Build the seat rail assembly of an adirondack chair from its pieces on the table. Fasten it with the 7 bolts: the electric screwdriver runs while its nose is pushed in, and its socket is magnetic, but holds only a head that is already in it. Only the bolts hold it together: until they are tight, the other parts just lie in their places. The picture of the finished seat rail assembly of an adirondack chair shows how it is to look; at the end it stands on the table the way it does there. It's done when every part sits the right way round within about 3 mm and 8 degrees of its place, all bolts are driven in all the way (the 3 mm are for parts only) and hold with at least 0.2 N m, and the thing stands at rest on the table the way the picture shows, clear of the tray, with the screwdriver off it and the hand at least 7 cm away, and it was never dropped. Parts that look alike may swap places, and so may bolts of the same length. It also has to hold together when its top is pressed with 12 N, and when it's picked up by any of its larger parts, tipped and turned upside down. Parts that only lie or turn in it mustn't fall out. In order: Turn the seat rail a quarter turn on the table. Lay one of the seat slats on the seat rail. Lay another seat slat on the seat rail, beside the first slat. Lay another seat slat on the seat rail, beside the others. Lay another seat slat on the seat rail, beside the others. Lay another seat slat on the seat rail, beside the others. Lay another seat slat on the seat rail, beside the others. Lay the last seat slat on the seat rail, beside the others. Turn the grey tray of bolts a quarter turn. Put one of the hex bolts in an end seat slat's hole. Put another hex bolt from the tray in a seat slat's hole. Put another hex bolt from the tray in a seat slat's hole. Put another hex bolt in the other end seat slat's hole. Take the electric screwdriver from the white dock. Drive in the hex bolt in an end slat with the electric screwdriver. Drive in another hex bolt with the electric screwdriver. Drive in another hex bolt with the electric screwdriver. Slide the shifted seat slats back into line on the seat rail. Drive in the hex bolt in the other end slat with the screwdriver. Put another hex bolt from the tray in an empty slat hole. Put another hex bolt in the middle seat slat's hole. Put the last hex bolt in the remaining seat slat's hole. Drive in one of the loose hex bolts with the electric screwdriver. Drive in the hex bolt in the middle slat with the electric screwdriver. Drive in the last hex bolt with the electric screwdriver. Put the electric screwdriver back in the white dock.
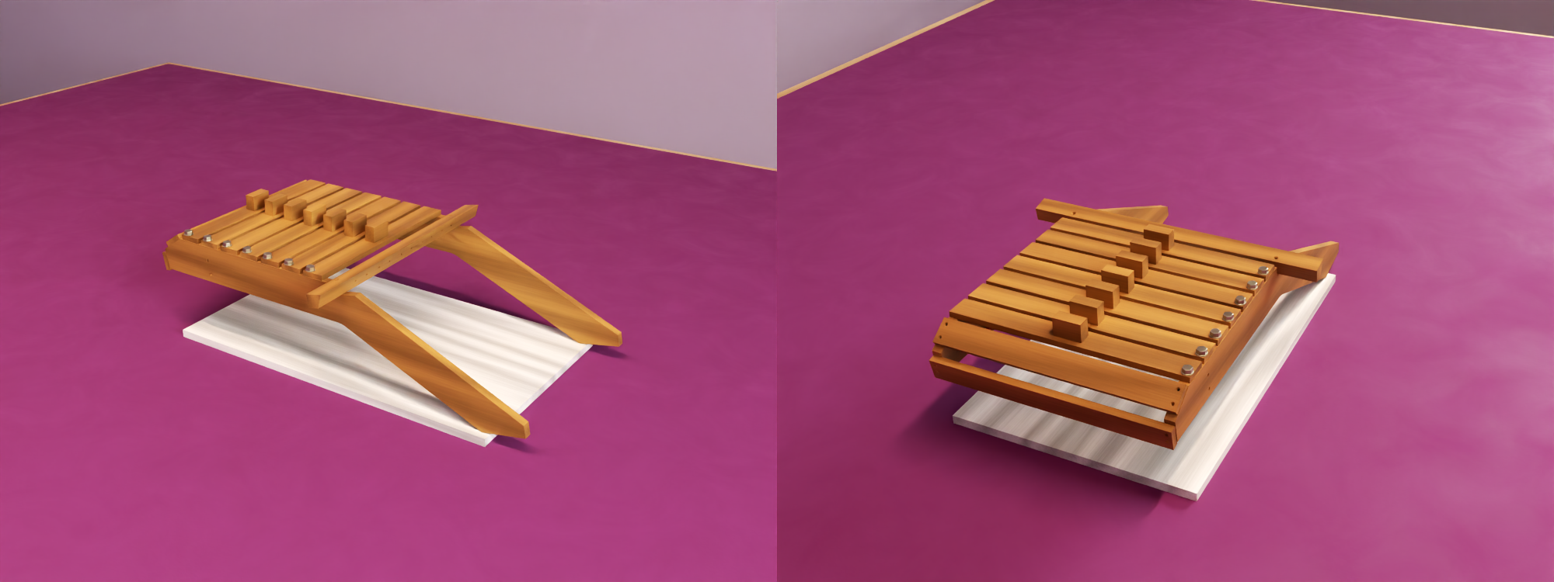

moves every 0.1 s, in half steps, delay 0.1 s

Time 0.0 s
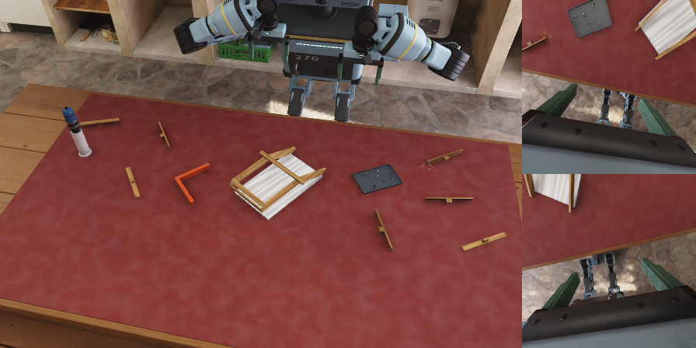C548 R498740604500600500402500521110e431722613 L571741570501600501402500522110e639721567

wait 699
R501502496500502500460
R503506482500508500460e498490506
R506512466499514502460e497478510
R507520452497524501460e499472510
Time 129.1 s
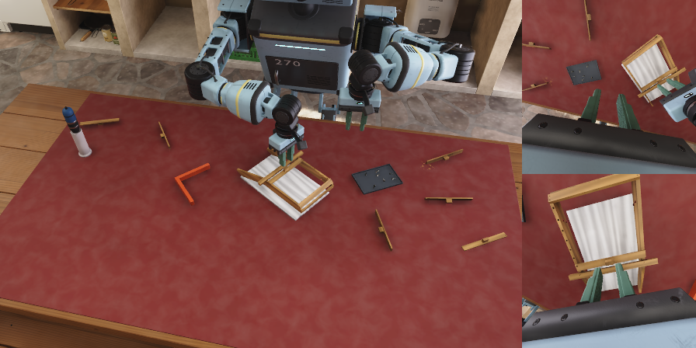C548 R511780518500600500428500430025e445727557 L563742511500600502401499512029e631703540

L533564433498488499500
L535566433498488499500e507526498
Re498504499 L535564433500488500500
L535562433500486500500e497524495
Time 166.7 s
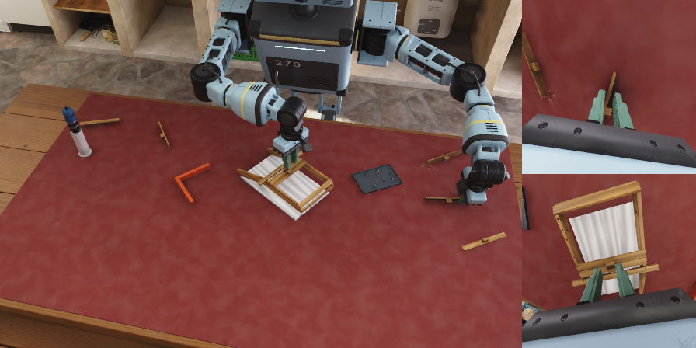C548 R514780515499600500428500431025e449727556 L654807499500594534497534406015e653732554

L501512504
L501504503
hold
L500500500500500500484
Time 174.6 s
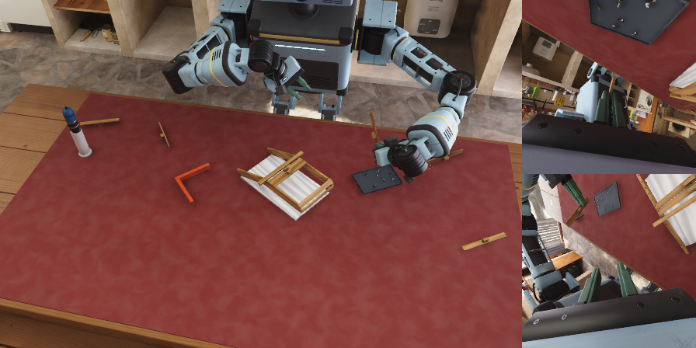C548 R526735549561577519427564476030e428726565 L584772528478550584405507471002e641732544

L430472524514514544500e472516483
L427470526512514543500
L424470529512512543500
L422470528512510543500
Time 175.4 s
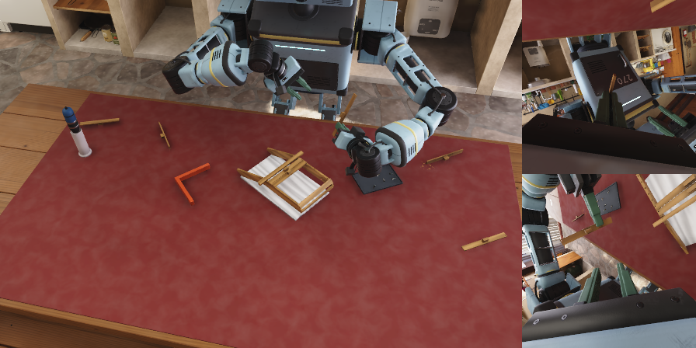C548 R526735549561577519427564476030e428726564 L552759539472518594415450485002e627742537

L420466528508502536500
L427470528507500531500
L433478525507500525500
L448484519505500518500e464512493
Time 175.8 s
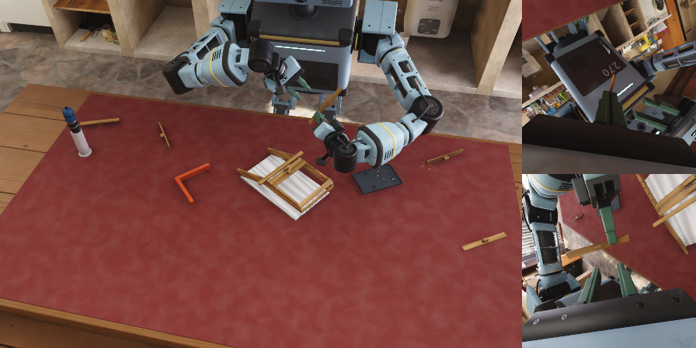C548 R526735549561577519427564476030e428726564 L535752546471504596431430482002e617747534

L460488513502498513500
L477492507502498507500
L491498503501500503500
hold
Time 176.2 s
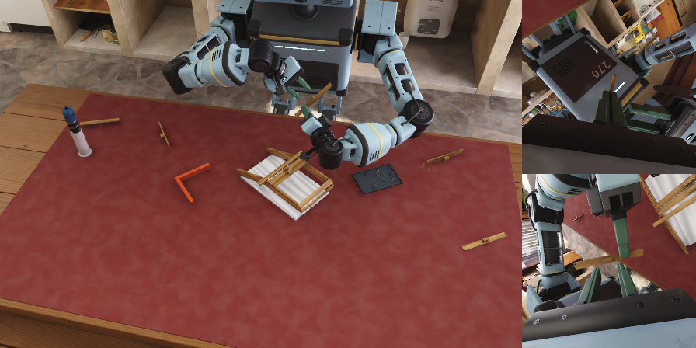C548 R526735549561577519427564476030e428726564 L526749549471498596439424480002e611750533

hold
hold
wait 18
R506506502503500499500
R518518502e508504496
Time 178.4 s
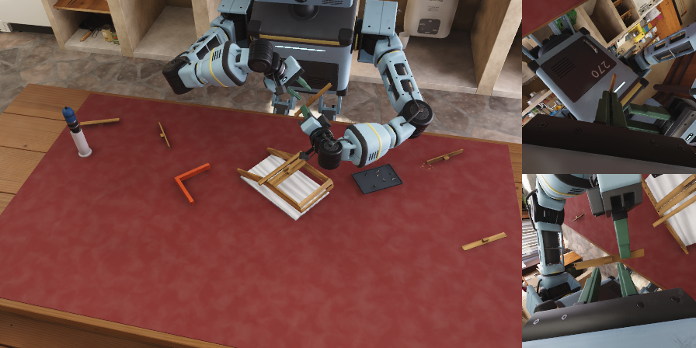C548 R526735549561577519427564476030e428726564 L526749549471498596439424480002e611750533

R525526501504500501500
R524524503
R518522503
R513518504
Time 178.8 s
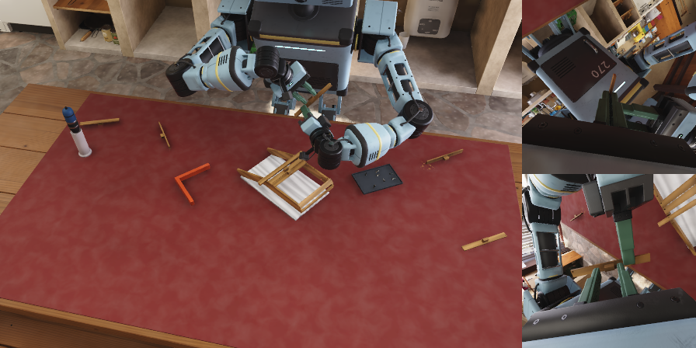C548 R531740550561577521427564478030e431727563 L526749549471498596439424480002e611750533

R510512503
R504506501
hold
R498500499500500500480
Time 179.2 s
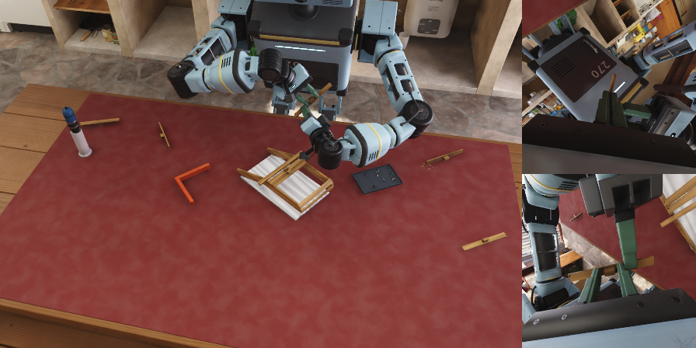C548 R533743550561577521427564478030e432729563 L526749549471498596439424480002e611750533

R500500500
hold
hold
hold
R500500500
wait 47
L500500500500500500528
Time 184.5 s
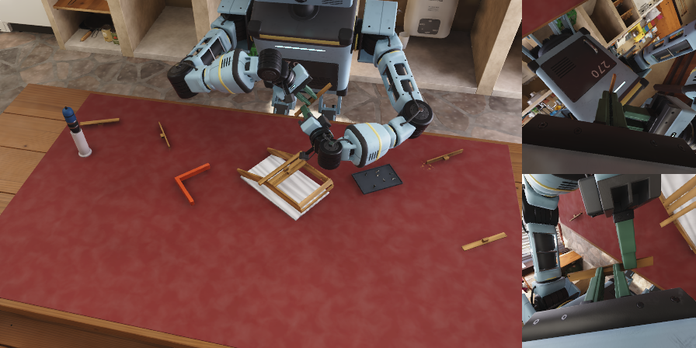C548 R533743550561577521427564478017e432729563 L526749549471498596439423480002e611750533

hold
hold
hold
L502500492
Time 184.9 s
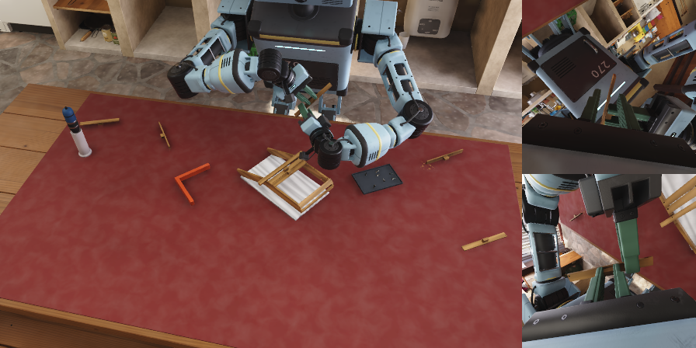C548 R533743550561577521427564478017e432729563 L526749549471498596439423480030e611750533

L508500481
L520502469499500496500
L537508461497500489500
L557516465494498479500e535476502
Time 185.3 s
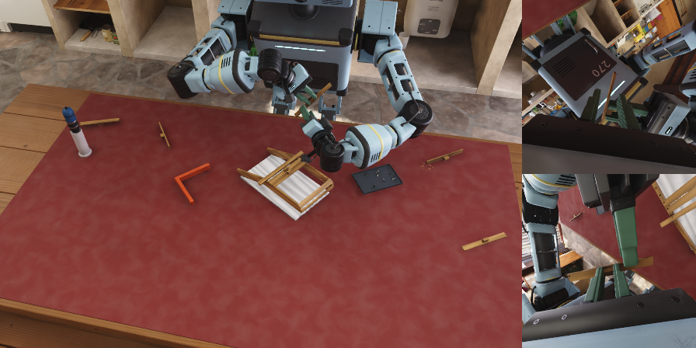C548 R533743550561577521427564478017e432729563 L528750545471499596438424480030e611749533

L573524481492498470500
R496496499 L581526494492498466500
R489488495 L583524503491496462500
R481494481497498503500 L578522505488494459500e569464521
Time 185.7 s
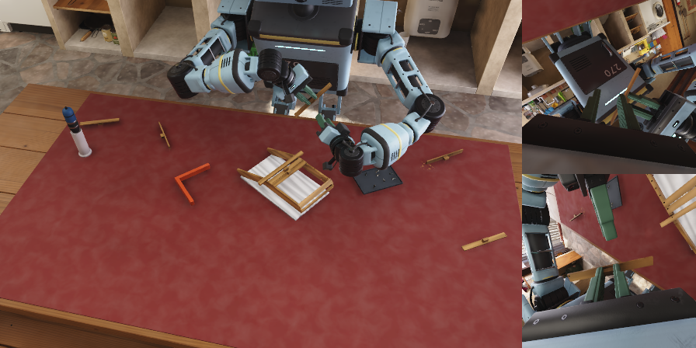C548 R532742550561577521427564478017e431729563 L543754540470510595424437483030e621744535

R475514465491496508500 L573522508488494457500
R476534451487490515500 L571522507488492457500
R477548440483486520500 L570520509488488457500
R481556440480484525500 L572520510486486456500e558464535
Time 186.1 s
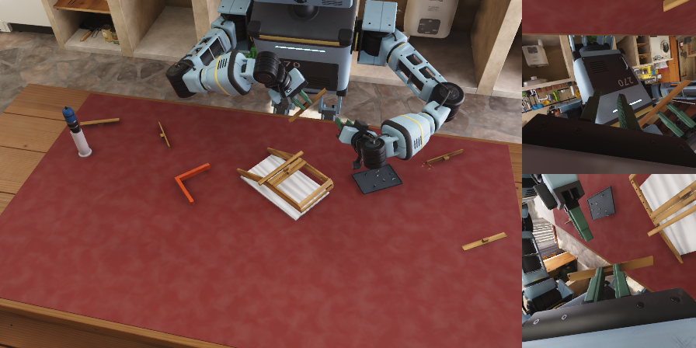C548 R527745543555581519424559472017e431728563 L559759542471527592409462483030e635738540

R484558443478482529500 L570522509486484456500
R484556443478480529500 L569522507486482456500
R483556440480478530500 L572524505486480456500
R482554442482478532500e542480486 L570522505486478456500
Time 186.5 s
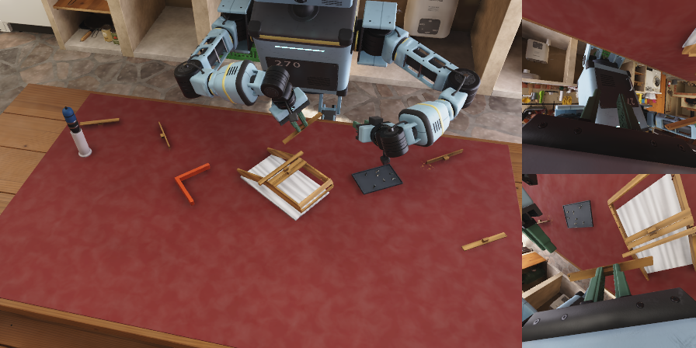C548 R524757531536592513420538454017e438726559 L574764544473545585404492473030e647731548

R485556447482478532500 L565520507486478458500
R486558450483480528500 L562520509485476460500
R488558450488482526500 L563520505485472460500
R489558455491486522500 L563518505485470462500
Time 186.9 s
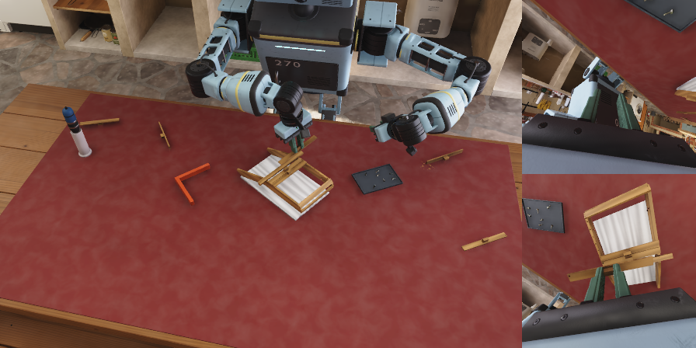C548 R520769519513599505423513437017e448724556 L589768546476562575412518457030e657727558

R491556468493490517500 L565516507482470463500
R493550481495494509500 L565518507482468465500
R497542491 L565520506483466466500
R499530496 L566520504483466467500
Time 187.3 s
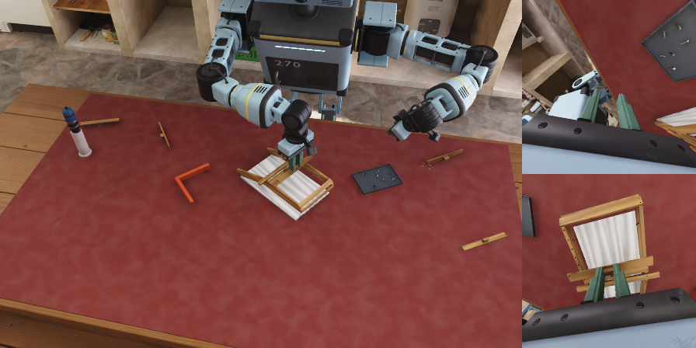C548 R518781511500600501428500431017e454727555 L603773547480577561432533435030e666725571

L566520502482466469500
R500502500 L568520504482464471500
L567518506481462473500
L567518506480462477500
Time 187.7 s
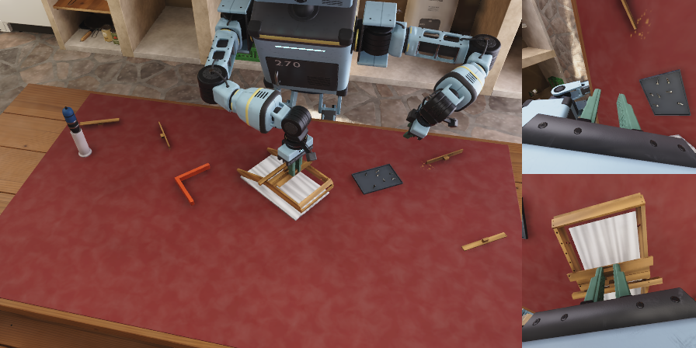C548 R518785511500600500428500431017e455729555 L617777548485588545460536416030e671724585

L570518505479462479500
L574520506479462479500e512504577
L573522508481462481500
L574522506479464485500
